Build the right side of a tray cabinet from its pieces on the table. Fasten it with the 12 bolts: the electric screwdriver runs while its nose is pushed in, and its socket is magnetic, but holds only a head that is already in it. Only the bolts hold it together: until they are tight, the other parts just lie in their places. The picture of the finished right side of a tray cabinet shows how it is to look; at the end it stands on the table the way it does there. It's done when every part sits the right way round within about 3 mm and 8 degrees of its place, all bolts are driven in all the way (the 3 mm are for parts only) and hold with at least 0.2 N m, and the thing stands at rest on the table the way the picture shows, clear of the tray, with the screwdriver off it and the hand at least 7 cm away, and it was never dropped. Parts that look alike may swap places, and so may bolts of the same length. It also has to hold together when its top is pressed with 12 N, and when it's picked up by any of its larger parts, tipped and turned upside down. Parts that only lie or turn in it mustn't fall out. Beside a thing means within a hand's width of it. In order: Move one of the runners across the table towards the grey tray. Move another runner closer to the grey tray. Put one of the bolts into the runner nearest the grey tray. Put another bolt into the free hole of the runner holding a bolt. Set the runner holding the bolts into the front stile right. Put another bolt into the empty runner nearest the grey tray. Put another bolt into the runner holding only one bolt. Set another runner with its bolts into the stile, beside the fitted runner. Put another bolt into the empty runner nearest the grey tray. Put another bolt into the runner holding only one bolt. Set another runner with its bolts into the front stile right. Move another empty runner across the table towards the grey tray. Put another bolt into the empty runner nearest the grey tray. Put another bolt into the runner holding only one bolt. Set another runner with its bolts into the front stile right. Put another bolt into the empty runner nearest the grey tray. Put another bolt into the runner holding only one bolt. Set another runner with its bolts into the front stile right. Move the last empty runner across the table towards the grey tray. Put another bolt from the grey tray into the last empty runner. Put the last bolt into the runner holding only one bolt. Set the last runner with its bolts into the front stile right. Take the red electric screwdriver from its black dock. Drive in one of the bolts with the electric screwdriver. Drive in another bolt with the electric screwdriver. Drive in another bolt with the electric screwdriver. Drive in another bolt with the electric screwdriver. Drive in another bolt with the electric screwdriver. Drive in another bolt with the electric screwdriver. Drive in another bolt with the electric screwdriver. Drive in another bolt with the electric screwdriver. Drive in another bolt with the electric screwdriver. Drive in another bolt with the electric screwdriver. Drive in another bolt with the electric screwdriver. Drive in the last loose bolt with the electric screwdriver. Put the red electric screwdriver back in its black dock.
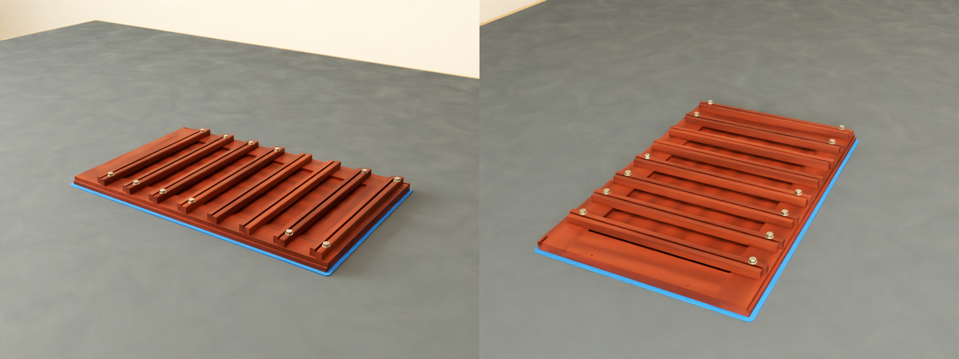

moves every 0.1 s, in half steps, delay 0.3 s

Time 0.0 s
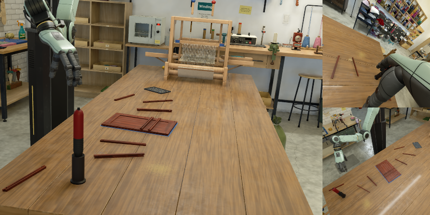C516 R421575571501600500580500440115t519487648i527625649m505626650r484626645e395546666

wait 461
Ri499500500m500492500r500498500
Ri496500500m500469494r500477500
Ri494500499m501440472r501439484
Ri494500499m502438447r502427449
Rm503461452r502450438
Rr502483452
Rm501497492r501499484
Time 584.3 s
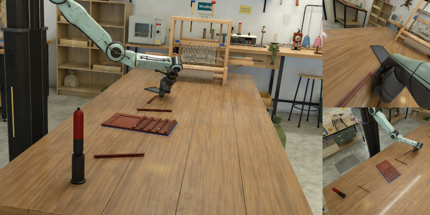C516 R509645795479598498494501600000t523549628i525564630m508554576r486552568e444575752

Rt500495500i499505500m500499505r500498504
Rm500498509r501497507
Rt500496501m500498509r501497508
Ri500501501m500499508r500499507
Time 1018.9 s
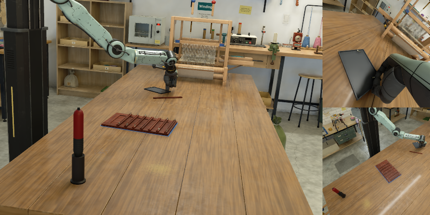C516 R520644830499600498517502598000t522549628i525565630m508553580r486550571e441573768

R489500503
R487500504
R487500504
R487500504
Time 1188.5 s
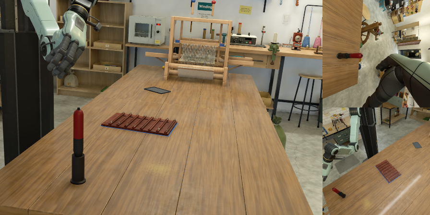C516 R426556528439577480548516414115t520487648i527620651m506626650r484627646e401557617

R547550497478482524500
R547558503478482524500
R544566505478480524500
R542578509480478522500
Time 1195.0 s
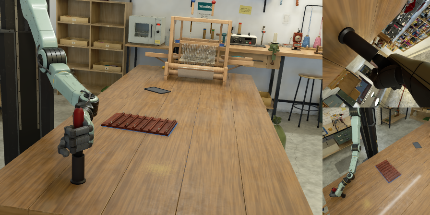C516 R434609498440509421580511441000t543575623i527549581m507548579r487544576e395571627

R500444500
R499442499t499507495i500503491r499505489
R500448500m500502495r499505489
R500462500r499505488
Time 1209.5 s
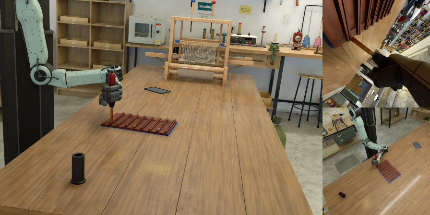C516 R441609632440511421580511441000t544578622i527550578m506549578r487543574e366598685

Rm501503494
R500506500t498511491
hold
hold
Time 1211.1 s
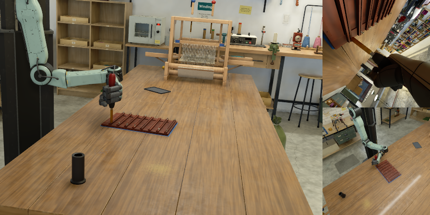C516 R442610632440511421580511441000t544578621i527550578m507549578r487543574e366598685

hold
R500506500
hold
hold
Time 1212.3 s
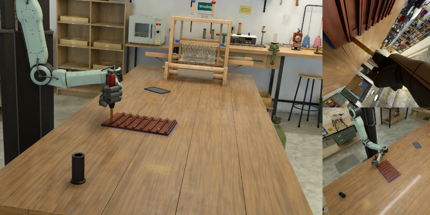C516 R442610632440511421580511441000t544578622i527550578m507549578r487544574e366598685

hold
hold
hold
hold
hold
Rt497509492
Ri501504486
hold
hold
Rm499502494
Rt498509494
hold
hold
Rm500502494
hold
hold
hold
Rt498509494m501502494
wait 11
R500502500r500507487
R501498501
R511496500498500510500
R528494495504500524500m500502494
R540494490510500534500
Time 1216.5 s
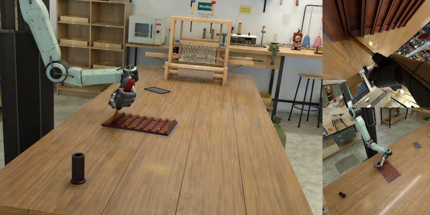C516 R456609628439494421566551445000t544578622i527550578m507549578r487543574e386593685

R497484500502500496500
R496484501497500489500
R494484506493500479500i501504486
R490488507492500472500
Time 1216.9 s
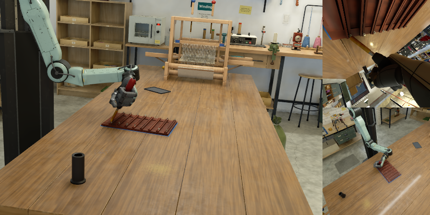C516 R456607628440494420567551445000t544578622i527550578m507549578r487544574e386593685

R489492505491500470500m500502494
R487496507489500469500
R487498507489502469500
R489500505491502473500
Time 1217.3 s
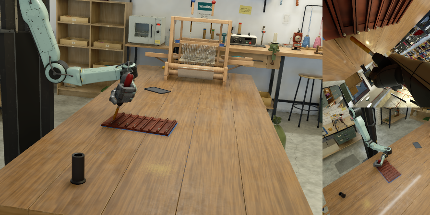C516 R454604629439500421574536443000t544578622i527550578m506548578r487543574e381595685

R493500504495500480500t498509494
R496502501497500489500
R499500501m501502494
hold
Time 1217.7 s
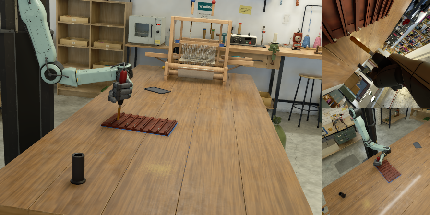C516 R452604630439506421579517441000t544578622i527550578m507548578r487543574e378596685

R500498500501500499500
hold
Rm500502494
Rt498509493
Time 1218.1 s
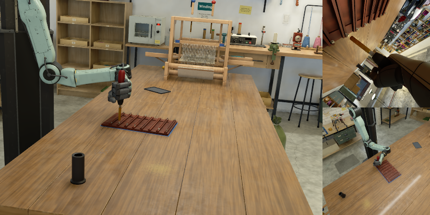C516 R451604631439508421579512440000t544578622i527550578m507548578r487543574e377596685

hold
hold
Rr499508487
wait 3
R500500500i501504487
R500506500
R500516500
R499516501m499503494
R499508501
hold
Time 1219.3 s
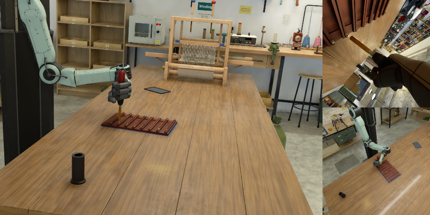C516 R451605631439508421579512440000t544578622i527550578m507548578r487543574e376596685

hold
Rt497508493
hold
R500500500m500503494
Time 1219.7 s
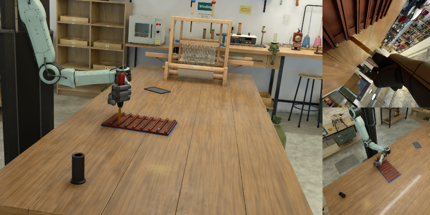C516 R451607631439508421579512440000t544578621i527550578m507549578r487544574e376596685

R500502500t498508494i500504487
R499504499t498508495
R497506497r498507487
R497506497
R499508499m501502494
R499508499
R499508499t498508495i501504487
Rr499508487
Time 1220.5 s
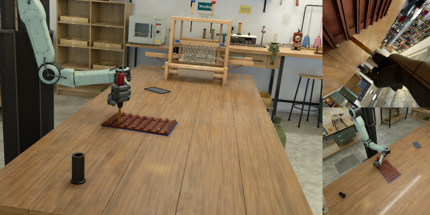C516 R451608630440509421580511441000t544578622i527550578m507549578r486543574e376596685

hold
hold
hold
Rm500503495r500508488
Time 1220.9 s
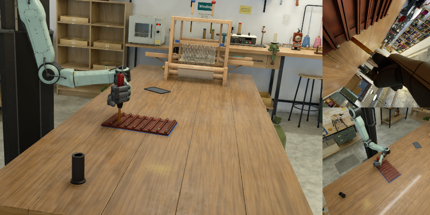C516 R451609630440510421580511441000t544578622i527550578m507549578r486543574e376596685

hold
R500506500
hold
hold
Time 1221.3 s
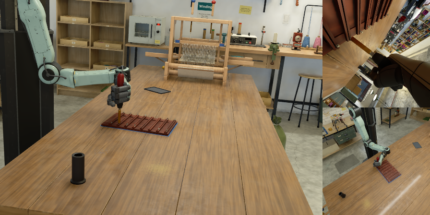C516 R451609630440510421580512441000t544578622i527550578m507549578r487544574e376596685

R500506500t497508494i501504487
Rm500502494
hold
hold
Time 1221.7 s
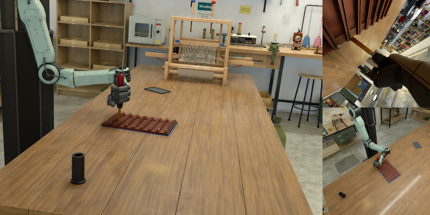C516 R451609630440510421580512441000t544578622i527550578m507549578r487544574e376596685

Rt498508493
R500506500
hold
hold
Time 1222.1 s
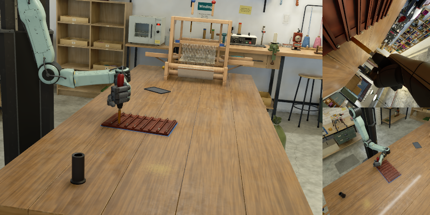C516 R451609630440510421580512441000t544578622i527550578m507549578r487544574e376596685

R500506500t498508495
Rr499508487
hold
hold
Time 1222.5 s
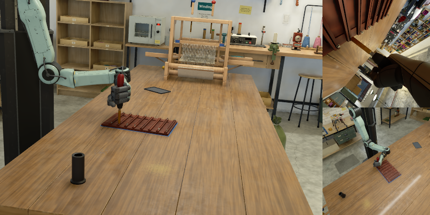C516 R451609630440510421580512441000t544578621i527550578m507549578r487544574e376596685

R500506500
hold
Rt497508495
R500506500
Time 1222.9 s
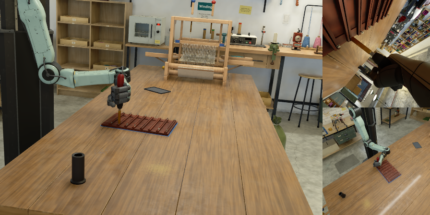C516 R451609630440510421580512441000t544578622i527550578m507549578r487544574e376596685

hold
hold
R500506500r499508488
Rt498508494
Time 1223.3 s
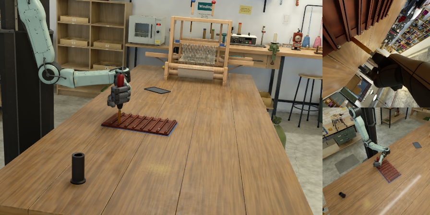C516 R451609630440510421580512441000t544578622i527550578m507549578r487544574e376596685

hold
R500506500
hold
hold
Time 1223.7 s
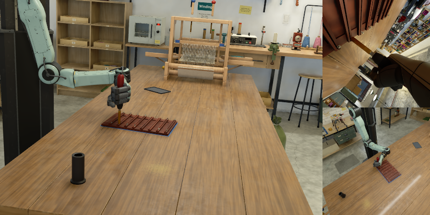C516 R451610630440510421580512441000t544578622i527550578m507549578r487544574e376596685

R500506500t497508493
hold
hold
R500506500
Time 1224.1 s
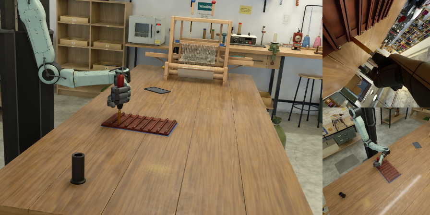C516 R451610630440510421580512441000t544578622i527550578m507549578r487544574e376596685

Rr499506488
Rt498507495
hold
hold
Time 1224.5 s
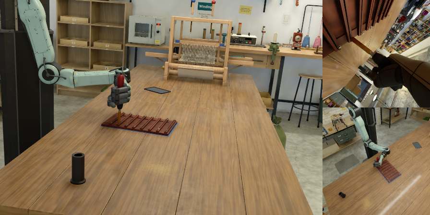C516 R451610630440510421580512441000t544578621i527550578m507549578r487544574e376596685

hold
hold
Rt498507496m500501494
hold
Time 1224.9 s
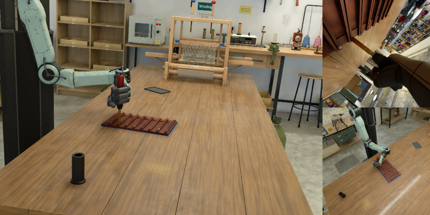C516 R451610630440510421580512441000t544578621i527550578m507549578r487544574e376596685

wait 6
Rr500506487
Rm500502494
hold
hold
hold
Rr500506488
hold
Rt497508494
hold
hold
hold
Rr499506488
hold
hold
hold
Rm501502495
hold
hold
hold
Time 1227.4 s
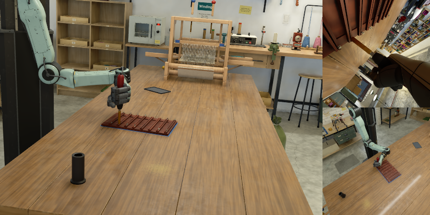C516 R451610630440510421580512441000t544578622i527550578m507548578r487543574e376596685

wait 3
R501502501t498508495m500503495
R503496503498500504500
R517494498501500516500r500507489
R534494492506500530500
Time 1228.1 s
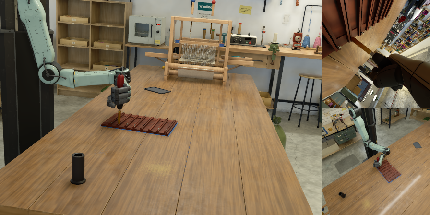C516 R451610630440510421580512441000t544578622i527550578m507548578r487543574e376596685

R544498488510500537500
R546502487512500538500
R543504487513500537500
R538506488512500533500t497508494
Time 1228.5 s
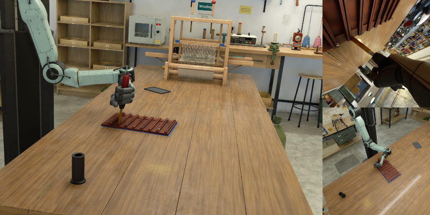C516 R456608629439503421577525441000t544578622i527550578m507549578r487543574e381595685

R526504492507500521500m499502494
R509498497i501505488r499506489
R500492500
R499486501
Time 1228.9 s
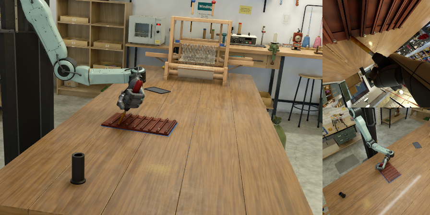C516 R465609626439492421566551444000t544578622i527550578m507549578r487543574e396589685

R499484501502498496500m500502494
R499484501499500493500
R494484503496500484500
R490486504494500476500
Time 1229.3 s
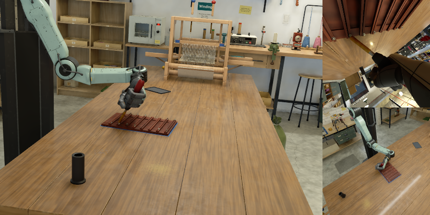C516 R465607626440493421566550445000t544578622i527550578m507549578r487543574e395589685

R489490505492500469500
R486494505491500467500t498508494
R486496505491500467500
R486500505491500470500
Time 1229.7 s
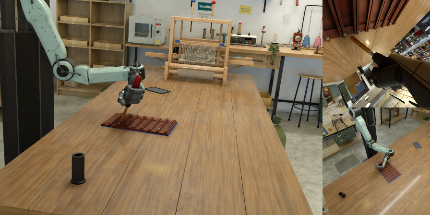C516 R463604627439499421574536443000t544578622i527550578m507549578r487543574e391591685

R490500504494500476500
R494502503495500483500
R497500503
Rm501502494
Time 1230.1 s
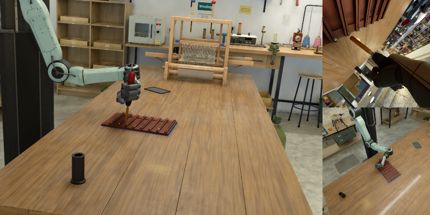C516 R461604628439506421579517441000t544578622i527550578m507549578r487543574e387593685

hold
hold
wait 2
Rt497507494
Rm500502494
